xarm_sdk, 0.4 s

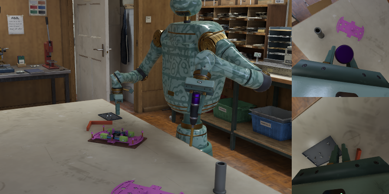R 341 -284 51, -1 0 -100, 25 97 0, 10. L 397 539 271, 42 27 -87, 65 -76 8, 32. Base. Camera 1201 1593 626, -48 -85 -23, -87 49 1
right.set_servo_cartesian([340.8, -284.3, 51.1, 180.0, -0.3, 165.3])
right.set_gripper_position(75)
left.set_servo_cartesian([396.9, 539.0, 270.8, 174.6, -29.7, 43.3])
left.set_gripper_position(244)
base.move(0.0, 0.0, 0.0)

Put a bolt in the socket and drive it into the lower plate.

right.set_servo_cartesian([334.0, -328.0, 41.8, 180.1, 0.1, 172.0])
right.set_gripper_position(76)
left.set_servo_cartesian([402.9, 448.6, 266.0, 171.7, -27.5, 39.2])
left.set_gripper_position(168)
base.move(0.1, 0.2, 0.0)
